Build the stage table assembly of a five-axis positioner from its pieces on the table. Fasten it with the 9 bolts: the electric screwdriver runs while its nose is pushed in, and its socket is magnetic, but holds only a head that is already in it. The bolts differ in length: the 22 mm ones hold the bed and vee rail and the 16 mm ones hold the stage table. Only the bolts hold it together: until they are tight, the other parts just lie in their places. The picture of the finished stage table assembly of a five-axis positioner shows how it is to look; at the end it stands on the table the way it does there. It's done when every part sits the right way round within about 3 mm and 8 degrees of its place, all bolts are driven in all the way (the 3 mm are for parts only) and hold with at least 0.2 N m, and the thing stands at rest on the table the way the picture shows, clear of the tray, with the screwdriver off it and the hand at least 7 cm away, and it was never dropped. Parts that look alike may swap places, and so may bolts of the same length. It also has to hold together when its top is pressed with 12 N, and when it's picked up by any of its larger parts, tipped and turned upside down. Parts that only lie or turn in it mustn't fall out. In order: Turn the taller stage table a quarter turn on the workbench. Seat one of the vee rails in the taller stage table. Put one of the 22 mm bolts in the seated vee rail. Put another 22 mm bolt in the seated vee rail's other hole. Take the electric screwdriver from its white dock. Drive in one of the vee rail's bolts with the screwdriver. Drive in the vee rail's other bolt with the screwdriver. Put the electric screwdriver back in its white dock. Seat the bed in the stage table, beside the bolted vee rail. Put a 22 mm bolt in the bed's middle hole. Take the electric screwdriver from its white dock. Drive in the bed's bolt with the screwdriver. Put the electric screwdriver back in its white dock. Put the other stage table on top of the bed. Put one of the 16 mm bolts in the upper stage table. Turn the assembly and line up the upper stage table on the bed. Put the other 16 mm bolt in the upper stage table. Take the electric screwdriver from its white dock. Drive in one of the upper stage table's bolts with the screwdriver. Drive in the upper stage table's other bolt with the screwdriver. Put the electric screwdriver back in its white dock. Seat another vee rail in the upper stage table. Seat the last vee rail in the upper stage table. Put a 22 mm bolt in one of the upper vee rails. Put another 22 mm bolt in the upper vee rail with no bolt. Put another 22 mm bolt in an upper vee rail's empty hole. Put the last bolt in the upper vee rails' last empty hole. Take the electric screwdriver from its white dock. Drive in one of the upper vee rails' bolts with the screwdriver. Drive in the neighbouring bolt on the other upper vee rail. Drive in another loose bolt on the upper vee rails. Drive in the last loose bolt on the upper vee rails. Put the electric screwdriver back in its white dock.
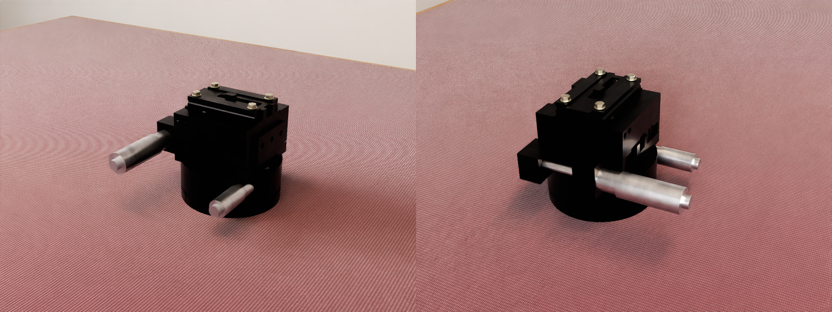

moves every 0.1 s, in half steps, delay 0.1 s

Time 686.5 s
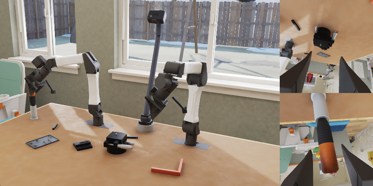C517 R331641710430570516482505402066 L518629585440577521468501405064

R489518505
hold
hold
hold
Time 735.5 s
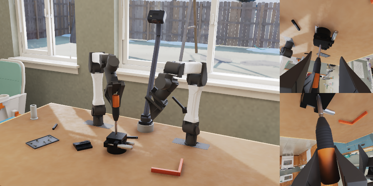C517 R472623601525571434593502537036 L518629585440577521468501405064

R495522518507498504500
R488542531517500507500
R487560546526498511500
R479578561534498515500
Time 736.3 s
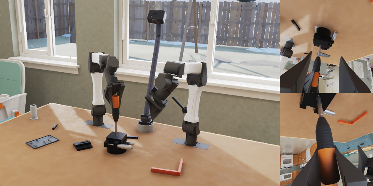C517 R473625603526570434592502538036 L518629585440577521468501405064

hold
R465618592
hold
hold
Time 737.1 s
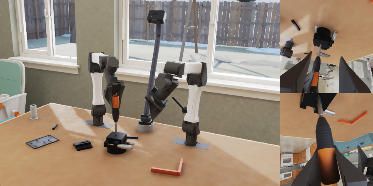C517 R472625603526570433592503538036 L518629585440577521468501405064

R465616590
hold
hold
R467616590
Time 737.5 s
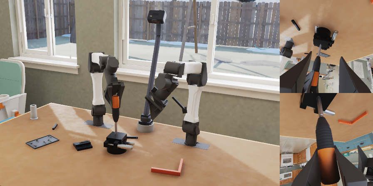C517 R472625603526570433592503538036 L518629585440577521468501405064

R465616590562500525500
hold
hold
R465616592
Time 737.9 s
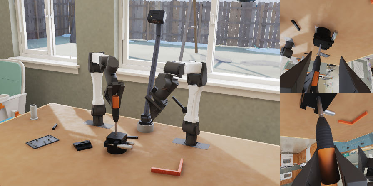C517 R472625603526570433592502538036 L518629585440577521468501405064

hold
hold
hold
hold
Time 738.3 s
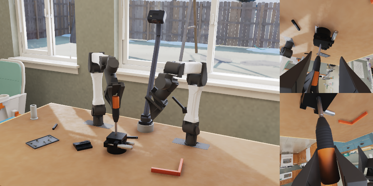C517 R472626603526570433592502538036 L518629585440577521468501405064

R465616592
hold
hold
hold
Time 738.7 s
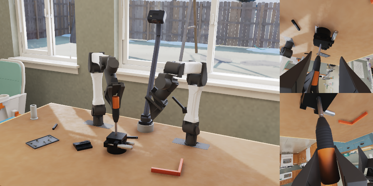C517 R473626603526570433592503538036 L518629585440577521468501405064

hold
R465616592
hold
hold
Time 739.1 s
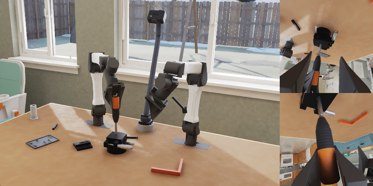C517 R473626603526570433592503538036 L518629585440577521468501405064

hold
hold
R465616592
hold
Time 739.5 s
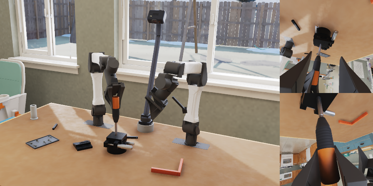C517 R473626603526570433592502538036 L518629585440577521468501405064

hold
hold
hold
R463616593
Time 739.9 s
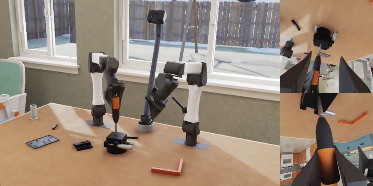C517 R473626603526570433592502538036 L518629585440577521468501405064

hold
hold
hold
hold
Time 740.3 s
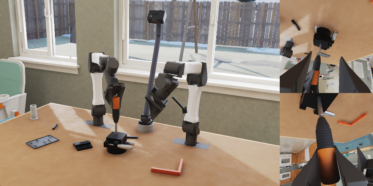C517 R473626603526570434592503540036 L518629585440577521468501405064

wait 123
R465614590
R470600578553502522500
R473580563543502518500
R479560546533502513500
R485540534524502509500
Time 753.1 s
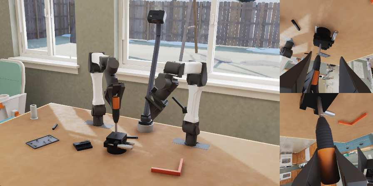C517 R473626603526570433592503539036 L518629585440577521468501405064

R494520521514500506500
R497498505505502503500
R501474491496502499500
R504452480486502496500
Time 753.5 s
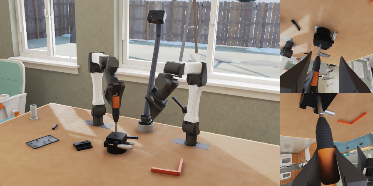C517 R473625602526569432592503539036 L518629585440577521468501405064

R508436477481500493500
R509424481481500493500
R494424481482504495500
R468432483484512495500
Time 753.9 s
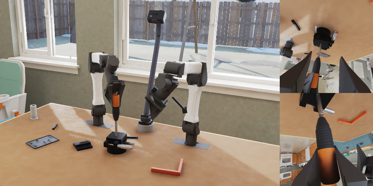C517 R473621602526568432592503538036 L518629585440577521468501405064

R436442490484520495500
R404448494484528495500
R384448504480534496500
R376450513480538498500
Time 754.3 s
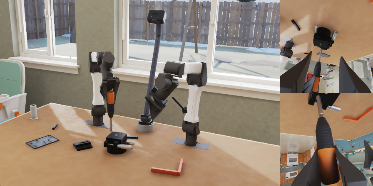C517 R463618602519569430596503529036 L518629585440577521468501405064

R376456525480540498500
R378460531483540499500
R376462538483542499500
R376462540484544501500
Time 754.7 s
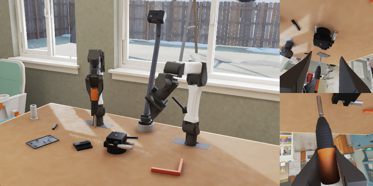C517 R442617608502568427600504507036 L518629585440577521468501405064

R377462535482546501500
R377460527482546503500
R374458520483546505500
R372456520483546505500
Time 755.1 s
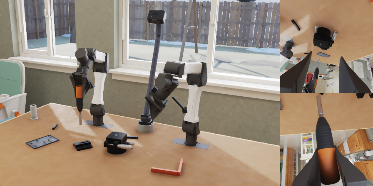C517 R421616617482569430598504479036 L518629585440577521468501405064

R373454524481546508500
R373454530481548508500
R376456540484548509500
R377456548485548511500
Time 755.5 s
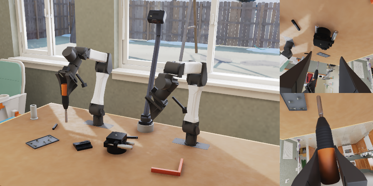C517 R400615624463569437588505453036 L518629585440577521468501405064

R382456559485548513500
R385456569485548513500
R390456578487548512500
R392458585488548514500
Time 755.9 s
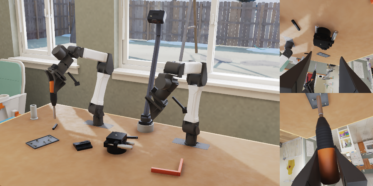C517 R382615635447569450572505430036 L518629585440577521468501405064

R396458592488548516500
R400456597490548516500
R401450599491546517500
R403446599491544517500
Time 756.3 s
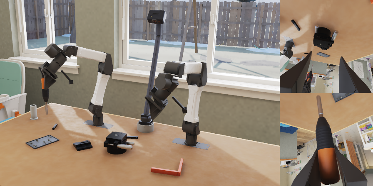C517 R367614652435569468549505413036 L518629585440577521468501405064

R399446600493542519500
R396448597495540518500
R394450599495538518500
R396452605498536520500
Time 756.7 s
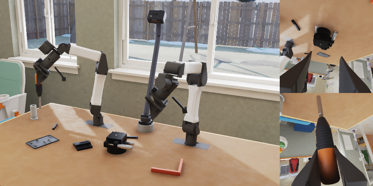C517 R353612670429569485525505403036 L518629585440577521468501405064

R405454613498536520500
R414456614500536519500
R421458618500534519500
R429462618500532521500
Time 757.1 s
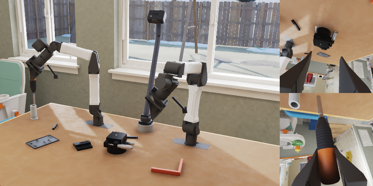C517 R339611688427569500504505400036 L518629585440577521468501405064

R440466610502530520500
R450468597502526520500
R461474570502518520500
R469482543
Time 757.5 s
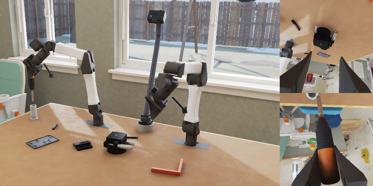C517 R331613707429569513487505401036 L518629585440577521468501405064

R473488523504506520500
R478492509
R483482507
hold
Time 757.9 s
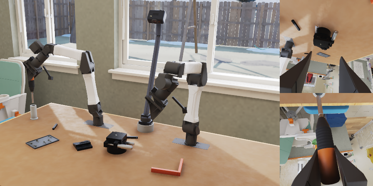C517 R329618711429569516483506402036 L518629585440577521468501405064

hold
hold
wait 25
R482446503
R479456500503500524500
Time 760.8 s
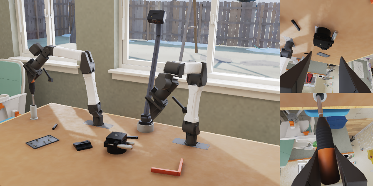C517 R329621711430570516483506402036 L518629585440577521468501405064

R479470500
R479484498
R478492496504498520500
R478498496
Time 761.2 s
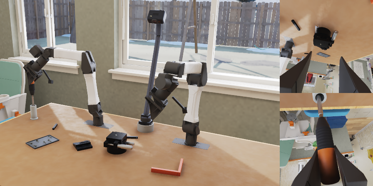C517 R329624711429569516483505402036 L518629585440577521468501405064

R479500498
R479502500
R478502503
R477496501
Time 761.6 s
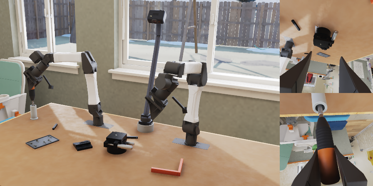C517 R329633710430569516483505402036 L518629585440577521468501405064

R475490499
R475482499
R473476500
R473470500
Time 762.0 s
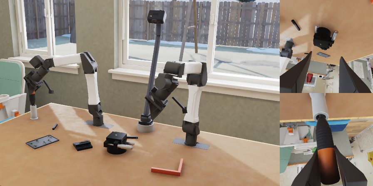C517 R328640710430570516483506402036 L518629585440577521468501405064

R473466502
R475460501
hold
hold
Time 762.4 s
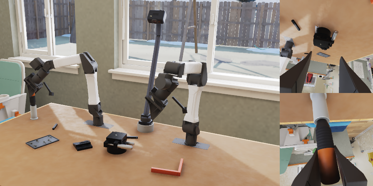C517 R329643710430569516483506402036 L518629585440577521468501405064

R473452500503498522500
hold
hold
hold
R472450498
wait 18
R477456499502498520500
R482468497500498515500
R488480495499498511500
R494492494499498504526
R497496490499498502500
hold
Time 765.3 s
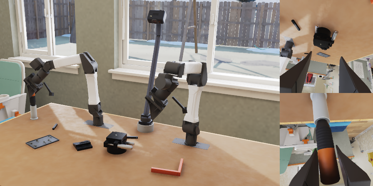C517 R329643710430570516483506402054 L518629585440577521468501405064

hold
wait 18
R505490494
R515478493
R526466490
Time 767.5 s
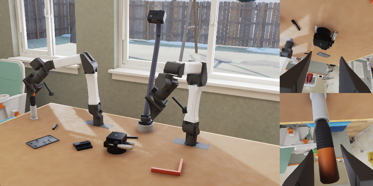C517 R329642710430569516483506402062 L518629585440577521468501405064

R538460486500500500500
R545458484499500498503
R552456478
R557466460497496497487
